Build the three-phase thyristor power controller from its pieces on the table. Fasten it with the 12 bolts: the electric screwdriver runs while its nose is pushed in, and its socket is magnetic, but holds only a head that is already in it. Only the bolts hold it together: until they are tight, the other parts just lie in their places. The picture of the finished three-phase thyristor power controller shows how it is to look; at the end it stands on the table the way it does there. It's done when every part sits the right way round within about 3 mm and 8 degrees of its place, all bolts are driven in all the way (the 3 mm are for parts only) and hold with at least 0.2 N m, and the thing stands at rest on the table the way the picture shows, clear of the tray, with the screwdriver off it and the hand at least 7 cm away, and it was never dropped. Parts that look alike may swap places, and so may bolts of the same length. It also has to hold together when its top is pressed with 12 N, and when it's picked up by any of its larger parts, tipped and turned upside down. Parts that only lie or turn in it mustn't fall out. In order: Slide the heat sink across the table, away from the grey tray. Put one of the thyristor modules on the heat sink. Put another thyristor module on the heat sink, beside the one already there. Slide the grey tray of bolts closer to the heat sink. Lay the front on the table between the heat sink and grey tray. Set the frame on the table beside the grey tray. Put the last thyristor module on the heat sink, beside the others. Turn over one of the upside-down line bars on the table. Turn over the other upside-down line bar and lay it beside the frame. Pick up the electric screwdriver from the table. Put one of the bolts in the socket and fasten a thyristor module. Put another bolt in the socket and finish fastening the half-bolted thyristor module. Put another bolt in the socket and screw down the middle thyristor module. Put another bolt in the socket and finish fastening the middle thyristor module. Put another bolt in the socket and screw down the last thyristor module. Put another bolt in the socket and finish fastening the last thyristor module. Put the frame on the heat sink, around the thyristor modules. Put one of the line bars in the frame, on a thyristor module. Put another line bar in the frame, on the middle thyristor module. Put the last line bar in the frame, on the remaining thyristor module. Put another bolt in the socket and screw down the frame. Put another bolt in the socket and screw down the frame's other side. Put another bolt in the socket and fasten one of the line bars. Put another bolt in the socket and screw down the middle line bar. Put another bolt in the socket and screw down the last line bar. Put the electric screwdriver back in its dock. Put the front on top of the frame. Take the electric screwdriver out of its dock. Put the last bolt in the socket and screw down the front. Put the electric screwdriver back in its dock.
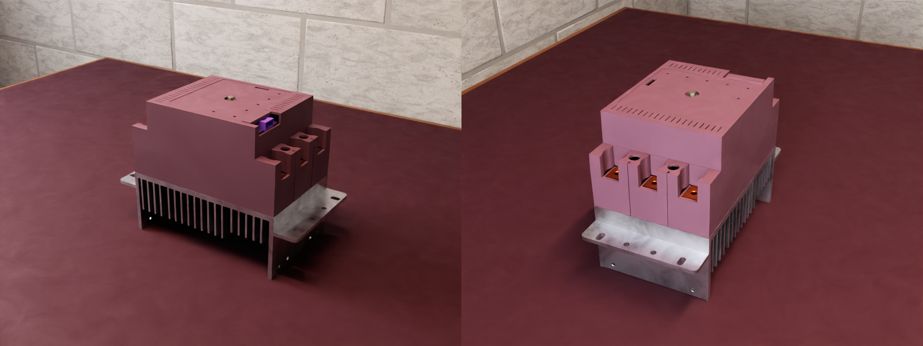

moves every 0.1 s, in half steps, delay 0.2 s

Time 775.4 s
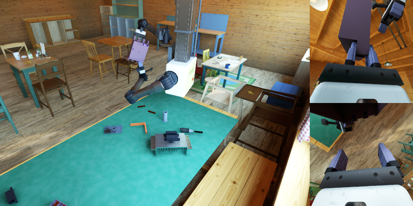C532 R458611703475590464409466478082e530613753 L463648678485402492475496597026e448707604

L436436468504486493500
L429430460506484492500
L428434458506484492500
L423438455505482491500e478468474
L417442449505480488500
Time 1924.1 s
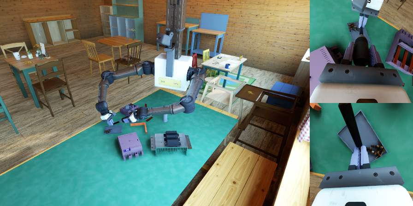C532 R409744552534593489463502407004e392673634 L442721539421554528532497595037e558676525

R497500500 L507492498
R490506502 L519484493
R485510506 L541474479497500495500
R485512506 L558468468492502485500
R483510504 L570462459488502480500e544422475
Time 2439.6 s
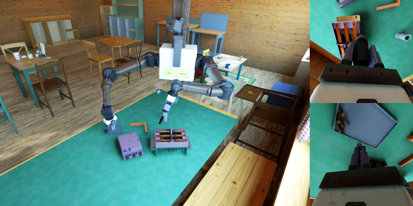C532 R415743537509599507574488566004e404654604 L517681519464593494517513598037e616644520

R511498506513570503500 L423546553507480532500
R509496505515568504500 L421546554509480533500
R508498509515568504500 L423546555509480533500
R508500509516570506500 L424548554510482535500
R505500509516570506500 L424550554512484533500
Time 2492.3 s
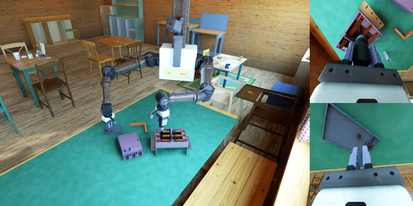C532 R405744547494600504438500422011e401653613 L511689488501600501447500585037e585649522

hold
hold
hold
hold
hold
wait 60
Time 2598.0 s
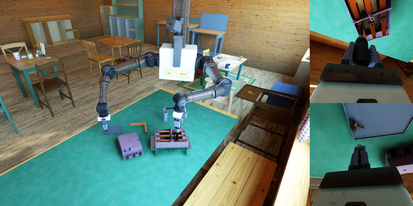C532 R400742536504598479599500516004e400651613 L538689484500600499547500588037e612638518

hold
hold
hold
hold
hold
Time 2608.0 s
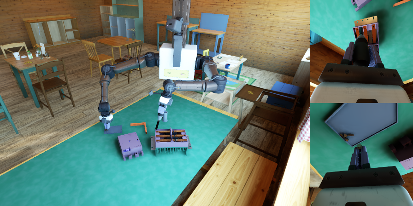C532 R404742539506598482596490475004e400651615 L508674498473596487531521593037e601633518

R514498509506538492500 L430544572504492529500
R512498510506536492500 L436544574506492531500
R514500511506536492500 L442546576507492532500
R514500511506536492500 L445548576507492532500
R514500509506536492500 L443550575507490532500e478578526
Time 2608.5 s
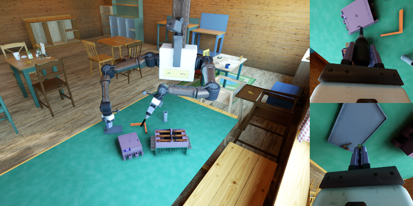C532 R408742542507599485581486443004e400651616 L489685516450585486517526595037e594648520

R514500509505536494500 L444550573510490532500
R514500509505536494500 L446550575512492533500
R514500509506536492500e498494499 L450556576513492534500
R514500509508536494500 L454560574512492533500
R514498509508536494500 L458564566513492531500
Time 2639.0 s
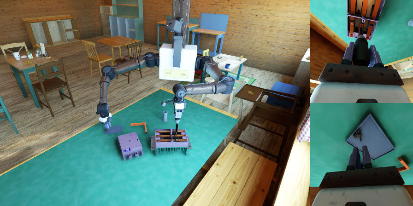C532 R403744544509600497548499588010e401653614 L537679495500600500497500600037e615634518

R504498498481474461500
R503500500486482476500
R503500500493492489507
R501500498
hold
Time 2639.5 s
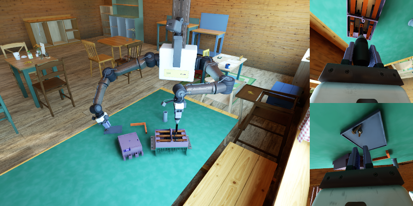C532 R404744545546588490523500597012e402658615 L537679495500600500497500600037e615634518

hold
hold
hold
hold
hold
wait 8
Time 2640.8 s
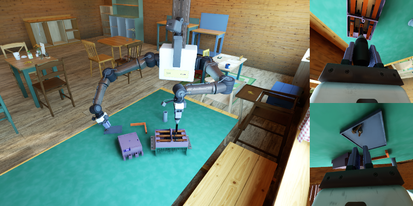C532 R404744544547588489522500597012e402659615 L537679495500600500497500600037e615634518

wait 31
R500502500
R500516500
R500528500502500501500
R501532498
R500530497e510514482
R498524499
R501518498
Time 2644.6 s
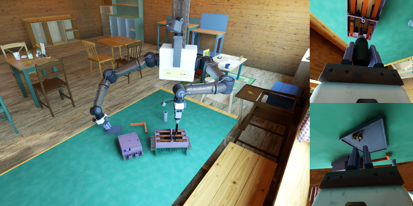C532 R404748545546588490522500597012e403662613 L537679495500600500497500600037e615634518

R503518500
R502516501
hold
R500508500500500500488
hold
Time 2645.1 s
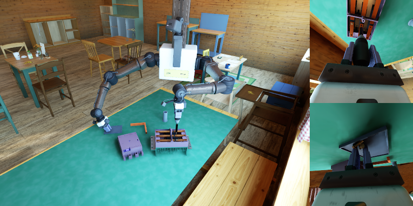C532 R404753544547588490522500597012e405664611 L537679495500600500497500600037e615634518

hold
hold
hold
hold
hold
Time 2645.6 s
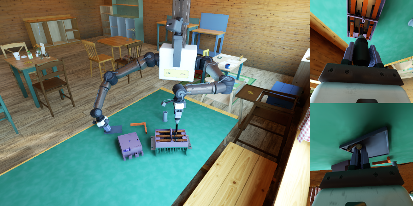C532 R404753544547588490523500597004e405664611 L537679495500600500497500600037e615634518

hold
hold
hold
hold
hold
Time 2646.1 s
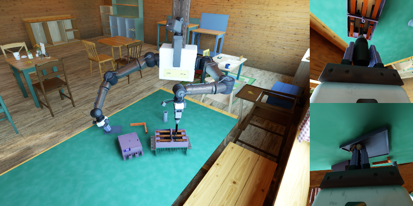C532 R404753544547588490523500597004e405664611 L537679495500600500497500600037e615634518

R502502501
R502490501
R504480501
R507478501
R510488500
R509504502
R504516501
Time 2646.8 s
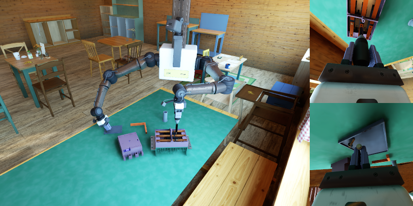C532 R405750545546588490522500597004e404662613 L537679495500600500497500600037e615634518

R501520498
R501516498
R501510498
R500504500500500500515
R500504500500500500508
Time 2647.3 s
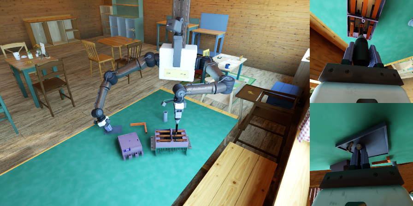C532 R406753545547588490522499597004e405664612 L537679495500600500497500600037e615634518

hold
hold
hold
hold
R500500497
R500488500
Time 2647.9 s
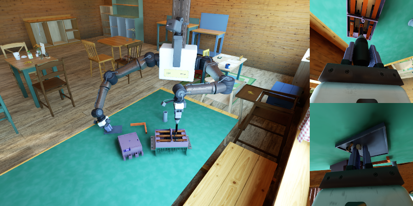C532 R406753545547588490523499597012e405664612 L537679495500600500497500600037e615634518

R500470500
R497444500
R497440500
R497464500
hold
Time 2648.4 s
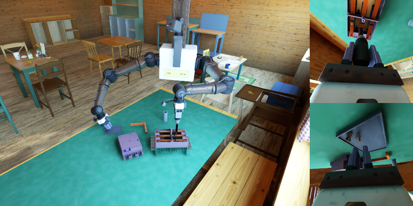C532 R406747545547588490523500597012e403660615 L537679495500600500497500600037e615634518

hold
hold
hold
R500500500
hold
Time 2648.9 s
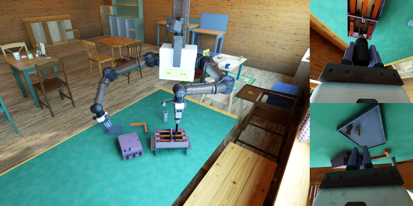C532 R406743545547588490522499597012e401658616 L537679495500600500497500600037e615634518

hold
hold
hold
hold
hold
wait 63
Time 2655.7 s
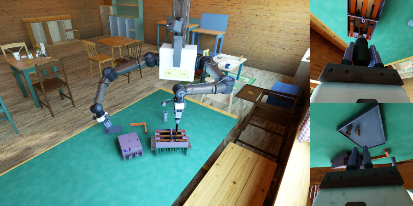C532 R406743545547588490522499597012e401658616 L537679495500600500497500600037e615634518

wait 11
R500500500502500504503e498490496
R498502499505500525500
R497504497509498546500
R498506499512498557500
R498506499512500554495
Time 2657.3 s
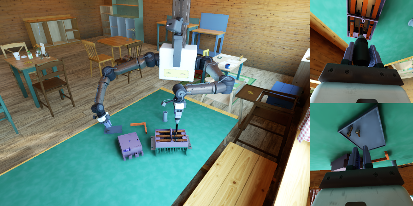C532 R406743545536593492522500597015e401656616 L537679495500600500497500600037e615634518

R500502497508500535500
R498500499
R497500500500500503505
hold
R500500500500500500500
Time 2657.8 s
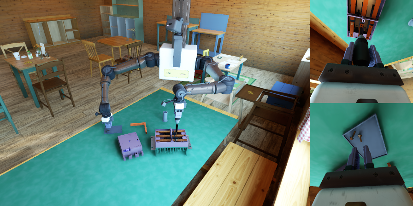C532 R405744545506600499522500598014e401653613 L537679495500600500497500600037e615634518

hold
hold
hold
hold
hold
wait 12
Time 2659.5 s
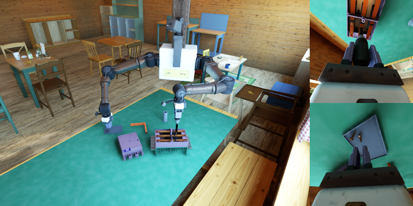C532 R405744545505600499522500598010e401653614 L537679495500600500497500600037e615634518

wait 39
R501508498 L500502500
R503520500 L500508500
R504532501 L500514500500500503500
R504540501 L500516500
R501536498 L500512500
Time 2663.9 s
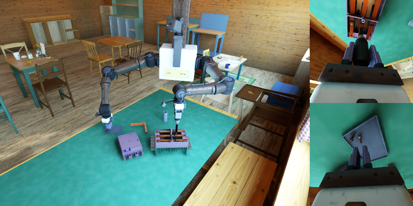C532 R405746545505600499522500598010e401654613 L537680495500600500497500600037e615634518

R501526498
R500518497500502500500
R500516500
R500510500
hold
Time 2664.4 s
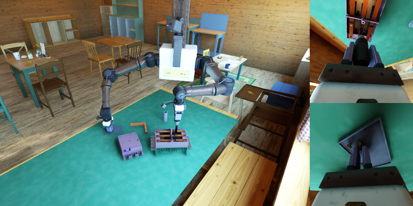C532 R406755545506600499523500597010e403658610 L537683495499600500497500600037e616636519

R500502500
hold
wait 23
L503500500
hold
L502502501
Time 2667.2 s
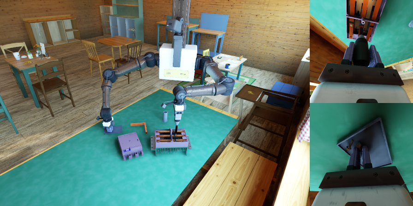C532 R406755545505600499523500597010e403659610 L537683495499600500497500600037e616636519

hold
L500502500
L500504500
L500508500
L500506500
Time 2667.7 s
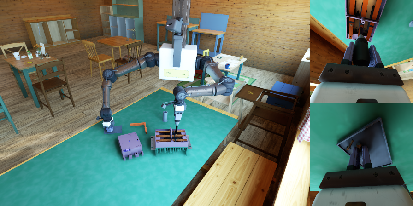C532 R406755545505600499523500597010e403659610 L537684495499600500497500600037e616636519

hold
L501500498
hold
hold
hold
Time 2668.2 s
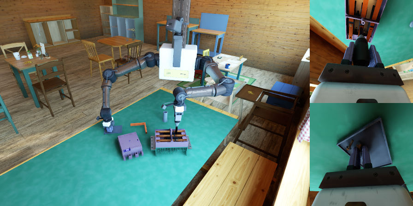C532 R406755545505600499523500597010e403659610 L537685495499600500497500600037e616637519

hold
R500502500500500500490 L500500500
L498506499
L498512499
L500514500
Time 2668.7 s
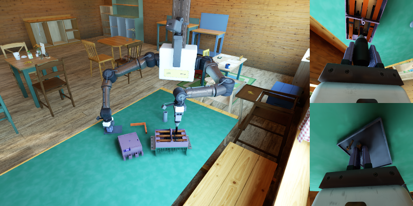C532 R406755545505600499523500597010e403659610 L537685495499600500497500600037e616637519

L500512500
L500512500
L500510500
L502510501
hold
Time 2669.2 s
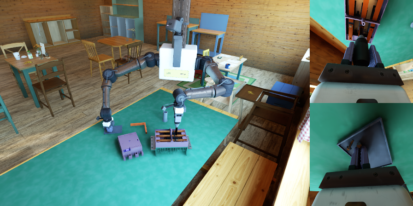C532 R406755545505600499523500597004e403659610 L537688495500600501497499600037e616639519

hold
L499510502
hold
R502496501
R502482501 L502510501
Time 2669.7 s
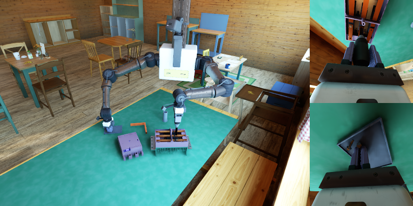C532 R406755545505600499523500597004e403659610 L537688495500600500497500600037e616639519

R500460500
R498434499e484462516
R498432499
R501458498 L502510501
hold
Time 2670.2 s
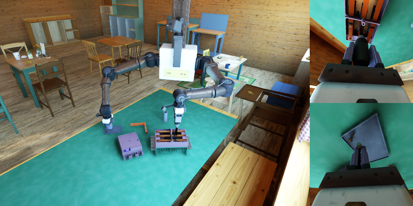C532 R406746544505600499523500597004e401655612 L537688495499600500497500600037e616639519

R502500501
hold
hold
L499510502
hold
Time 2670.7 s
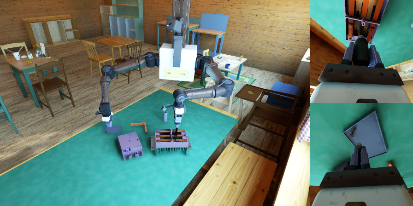C532 R406742544505600499523500597004e400652614 L537688495499600500497500600037e616639519

hold
hold
L502510501
hold
hold
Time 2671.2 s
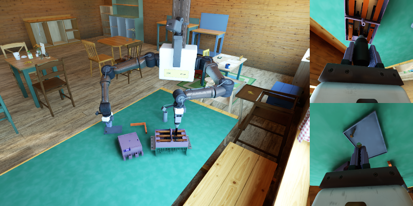C532 R406742544505600499523500597004e400652614 L537689495499600500497500600037e616639519

L500508500
hold
hold
L500510500
hold
